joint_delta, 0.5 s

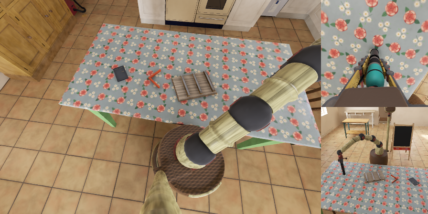R joints 72 44 14 58 0 64 24, 264 -725 905, 0 -1 -100, -100 10 0, 34. Torso joints 155. Base. Camera 30 163 1624, 39 -12 -91, -31 -95 0

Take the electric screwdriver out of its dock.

R500494495499500512500466 B500500500
